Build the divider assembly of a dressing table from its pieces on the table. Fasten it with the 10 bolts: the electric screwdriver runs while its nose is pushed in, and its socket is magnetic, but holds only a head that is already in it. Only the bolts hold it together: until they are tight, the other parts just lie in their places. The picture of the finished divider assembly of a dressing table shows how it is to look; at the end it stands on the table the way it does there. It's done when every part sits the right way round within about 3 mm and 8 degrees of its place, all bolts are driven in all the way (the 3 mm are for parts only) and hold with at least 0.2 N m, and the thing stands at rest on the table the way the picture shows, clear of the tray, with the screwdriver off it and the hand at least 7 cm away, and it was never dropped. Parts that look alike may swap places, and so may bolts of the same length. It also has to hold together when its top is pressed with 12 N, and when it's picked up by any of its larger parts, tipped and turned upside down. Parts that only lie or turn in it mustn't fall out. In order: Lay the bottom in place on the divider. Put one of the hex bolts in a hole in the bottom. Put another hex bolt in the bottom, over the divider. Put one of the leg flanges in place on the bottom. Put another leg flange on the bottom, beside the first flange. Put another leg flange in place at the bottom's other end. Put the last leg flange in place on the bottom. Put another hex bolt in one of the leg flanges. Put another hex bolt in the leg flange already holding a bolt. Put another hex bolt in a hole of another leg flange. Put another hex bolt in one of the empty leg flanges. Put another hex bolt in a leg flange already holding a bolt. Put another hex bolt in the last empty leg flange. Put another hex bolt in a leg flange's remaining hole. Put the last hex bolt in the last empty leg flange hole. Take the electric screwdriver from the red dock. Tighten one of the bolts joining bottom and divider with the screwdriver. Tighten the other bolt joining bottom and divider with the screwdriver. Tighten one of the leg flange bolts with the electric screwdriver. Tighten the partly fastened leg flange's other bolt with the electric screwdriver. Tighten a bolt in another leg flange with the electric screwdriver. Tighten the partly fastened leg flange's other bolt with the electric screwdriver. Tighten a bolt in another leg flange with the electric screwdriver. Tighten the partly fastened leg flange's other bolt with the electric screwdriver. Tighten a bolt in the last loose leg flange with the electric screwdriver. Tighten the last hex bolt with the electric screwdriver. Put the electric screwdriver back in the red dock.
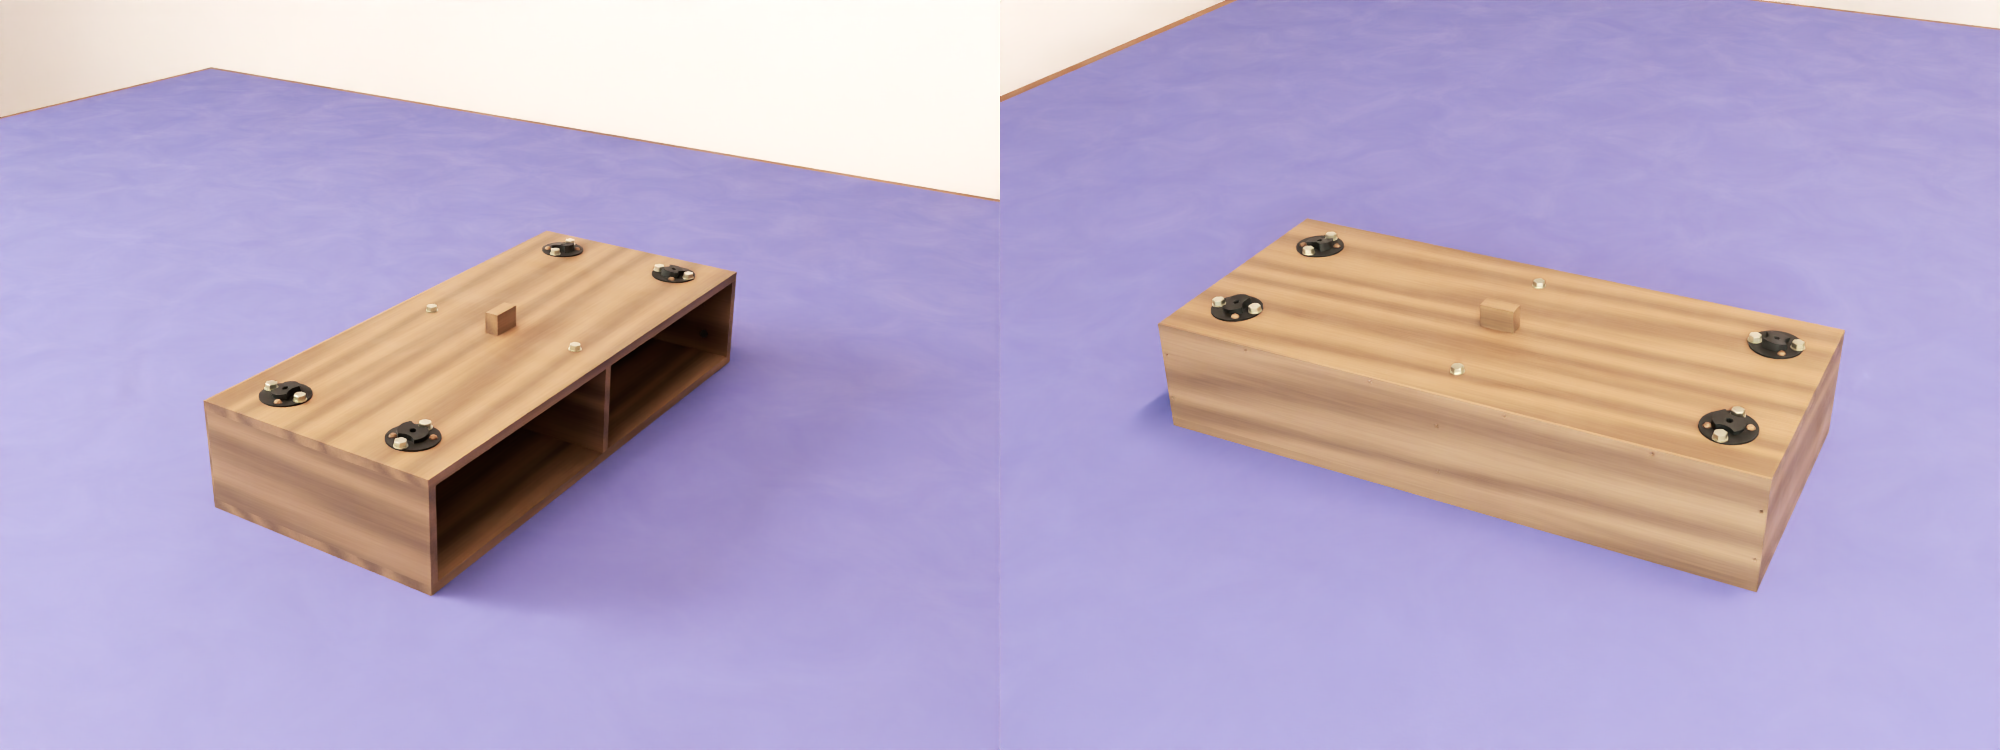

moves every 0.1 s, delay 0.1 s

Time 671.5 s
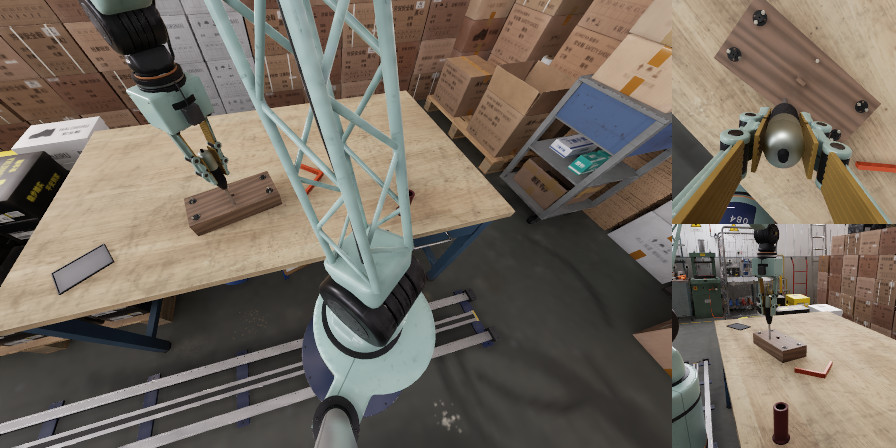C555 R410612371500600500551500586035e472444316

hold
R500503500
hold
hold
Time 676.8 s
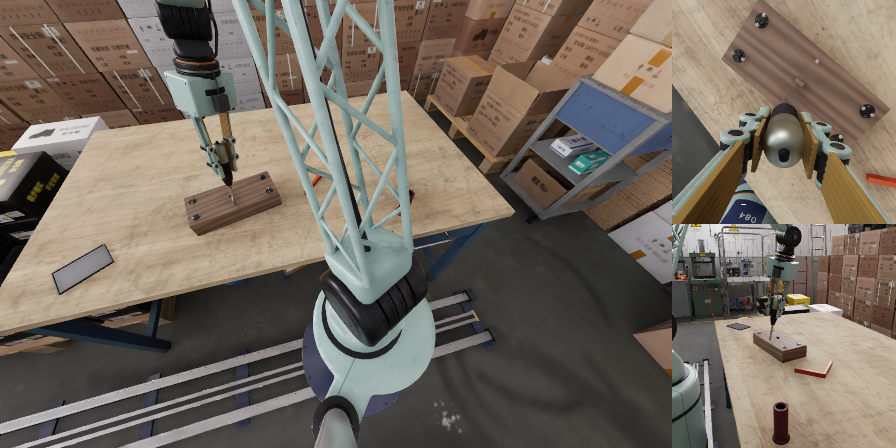C555 R415613378488597481549523584035e475447329

R507505510495500502500
R506505509495500502500
R506505508496500502500
R505505508495500501500
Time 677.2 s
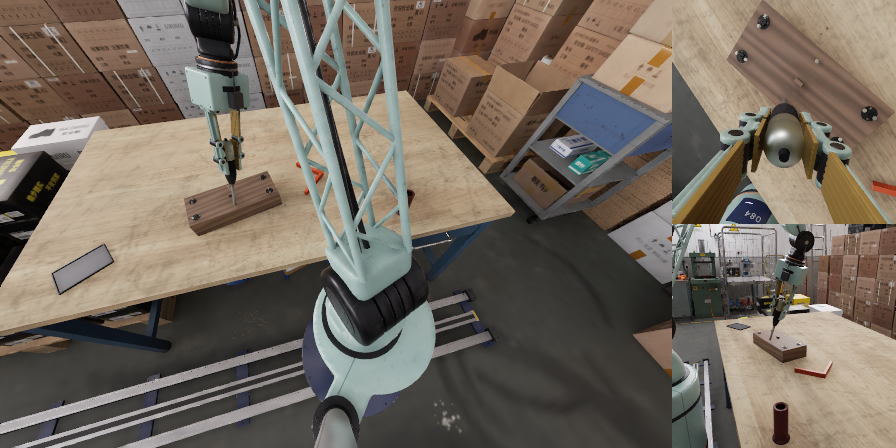C555 R417615383481594470547535581035e476450339

R504505507496500501500
R504504506496500502500
R504503504497500501500
R503503504497500501500
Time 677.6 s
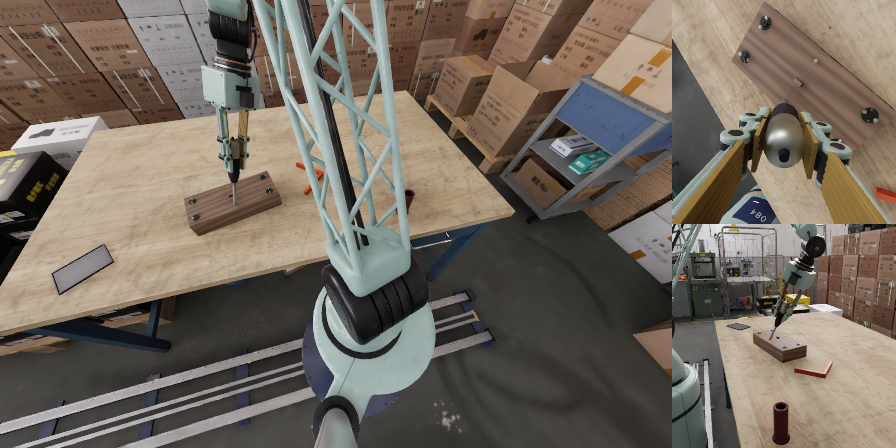C555 R419616386477590462545544577035e476454347

R502502502498500501500
hold
R500499499500500500500
R500498499
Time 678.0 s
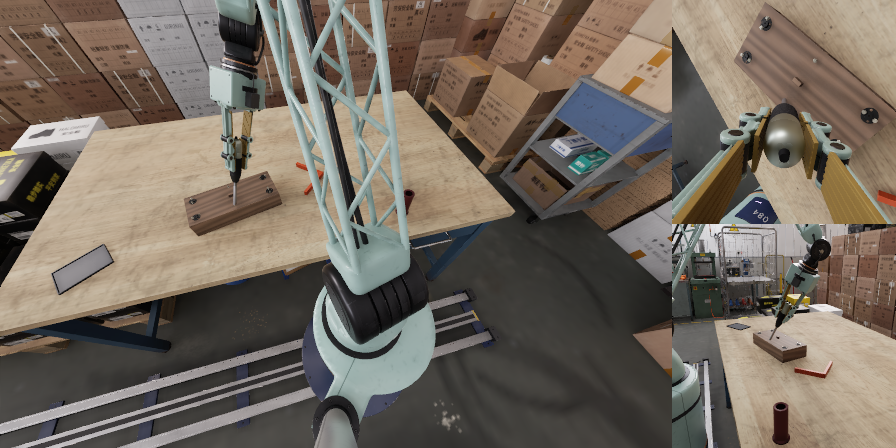C555 R420617387475588459544548576035e477456351

R500496500499499500500
R500494500
R500493500
R500494500
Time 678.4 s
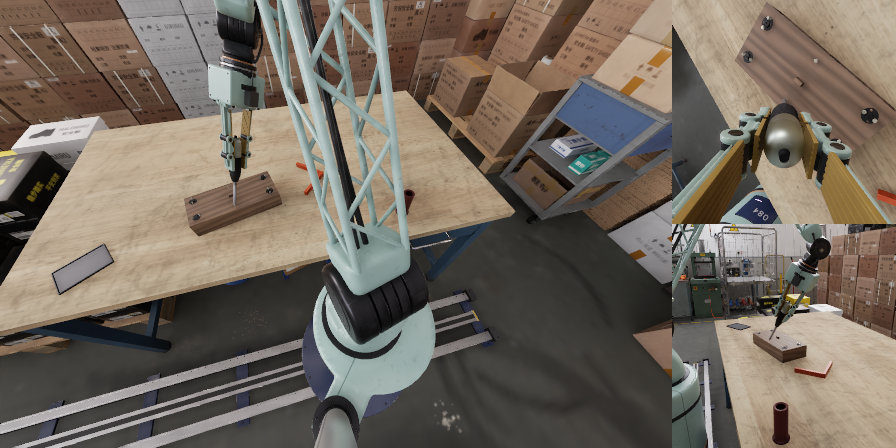C555 R420616387476588458544548576035e477455350

hold
hold
hold
hold
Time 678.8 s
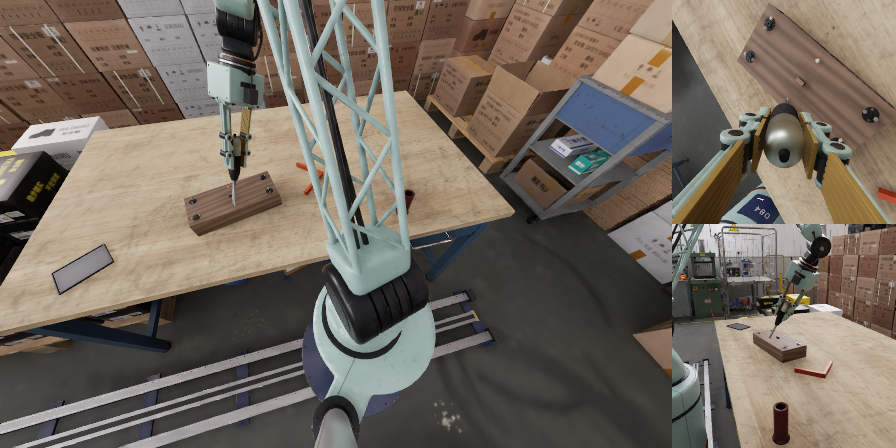C555 R420614387476587458544548576035e477455350

hold
hold
hold
hold
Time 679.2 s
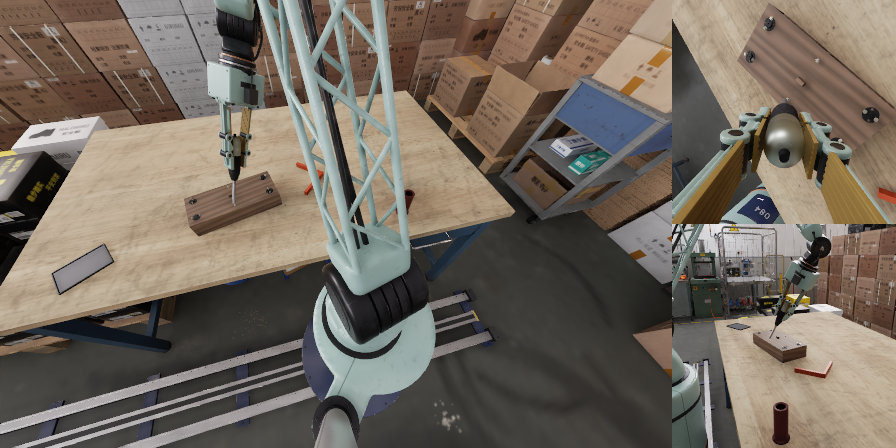C555 R420614387476587458544548576035e477455350

hold
hold
hold
hold
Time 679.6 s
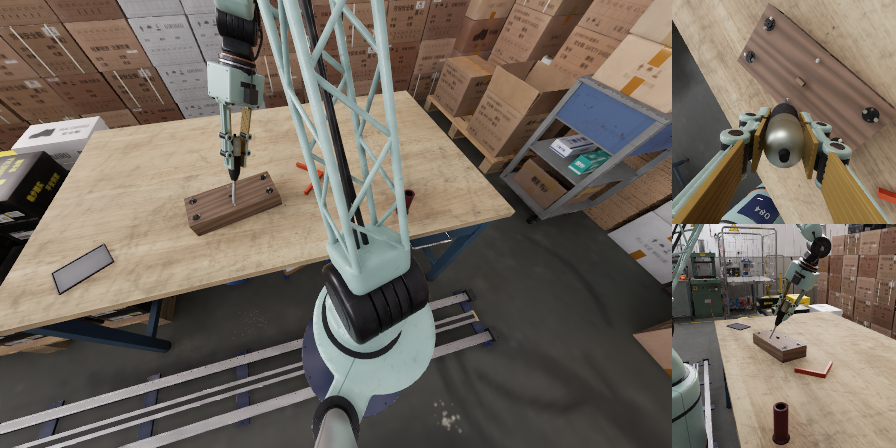C555 R420614387476587458544548576035e477455350

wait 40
R499497500501500499500
R495494500503500498500
R490490501507500496500
R485487501510500494500
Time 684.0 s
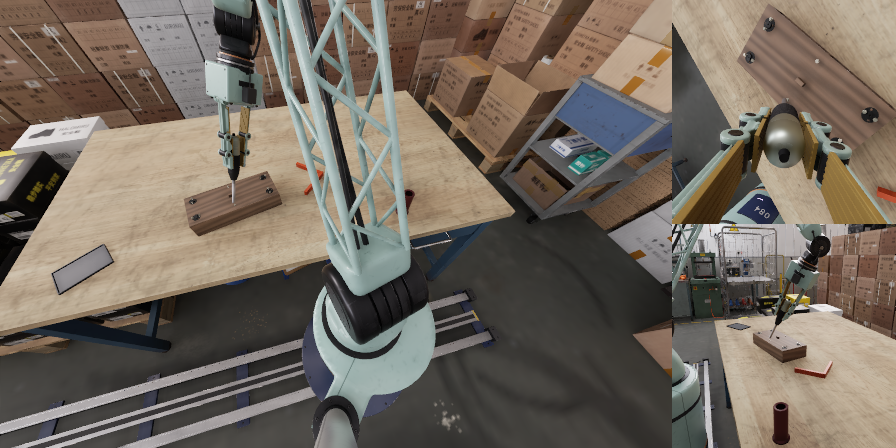C555 R419613387476588460544547576035e477454348

R479486502513500493500
R475487505515500492500
R473491507515500492500
R473495509515500492500
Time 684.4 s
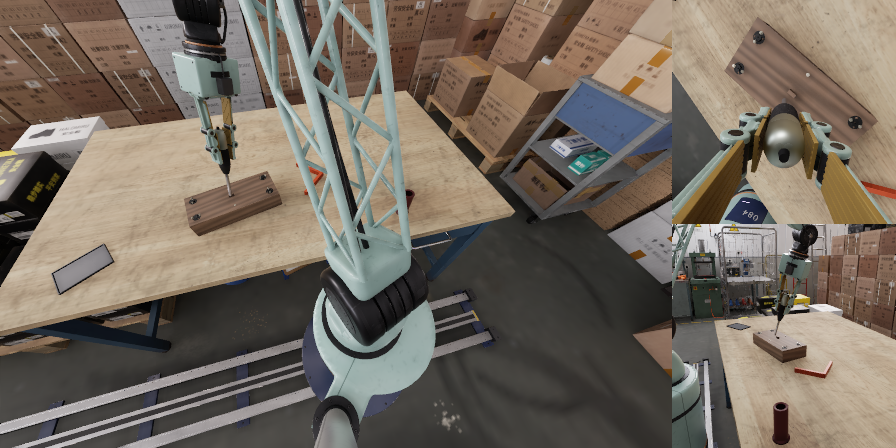C555 R411608388486596476548528583035e473450336

R475497509514500494500
R479498507511500496500
R484499505509500497500
R489500504506500498500
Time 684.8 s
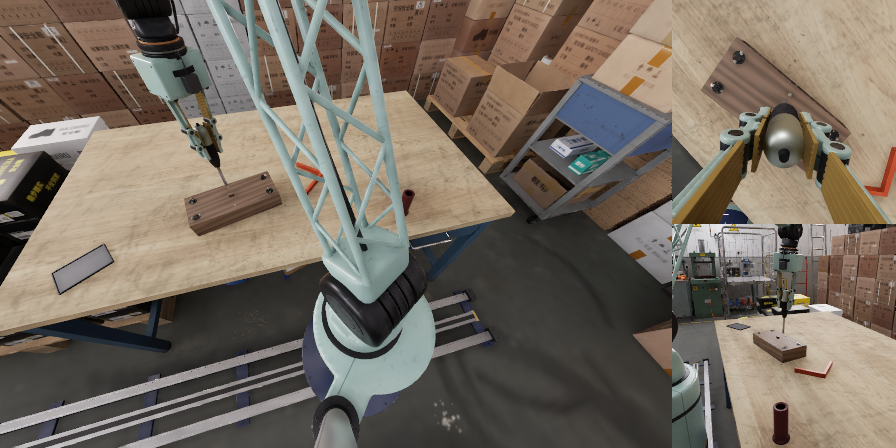C555 R401607392497600495550506586035e466450329

R493500502504500499500
hold
R500499500
hold
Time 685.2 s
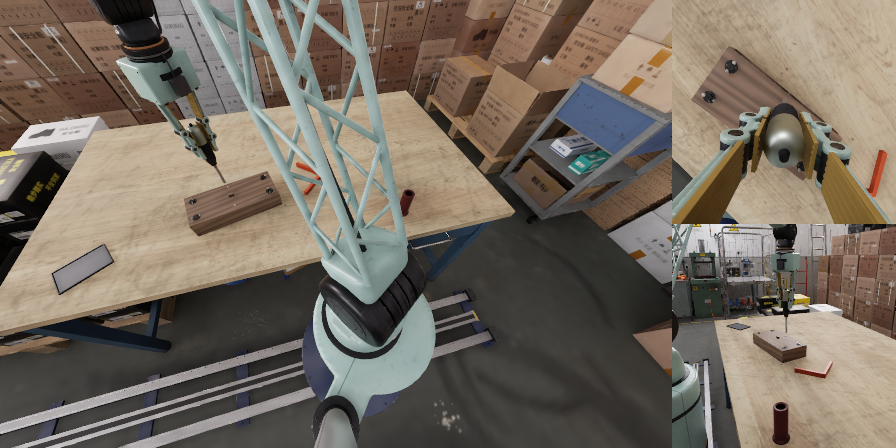C555 R397607393500600501550499586035e464450328

hold
hold
hold
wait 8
R503503498
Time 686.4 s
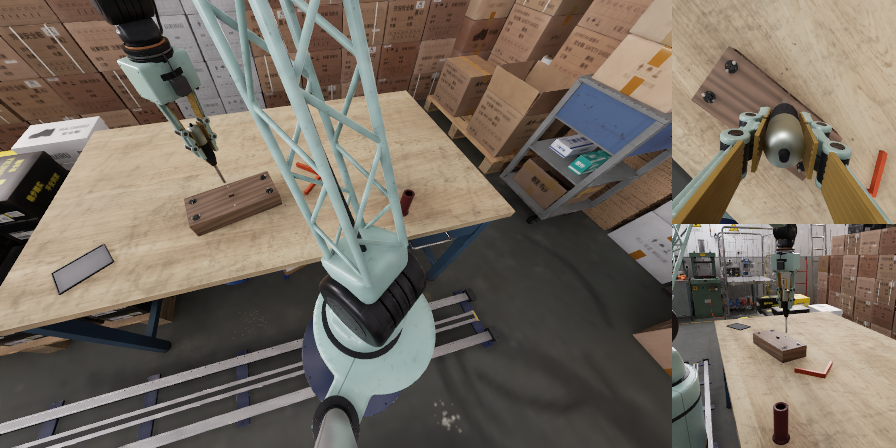C555 R397607393499600501550500587035e464450328

R505506496
R504507497
R502504499
R501502500
